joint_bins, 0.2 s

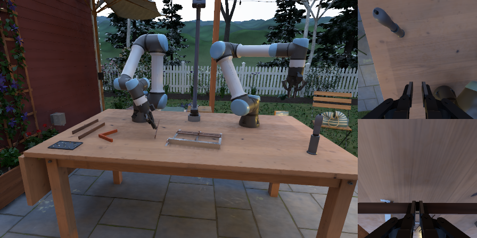R joints -8 -4 138 126 67 -107, 413 -236 84, -6 42 -91, -99 -13 1, 7. L joints -54 -28 119 91 90 -61, 338 573 291, -1 0 -100, -13 -99 0, 18. Camera 1563 51 470, -95 -11 -28, -11 99 1

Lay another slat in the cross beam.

167 131 126 157 159 215 1 128 128 128 128 128 128 53
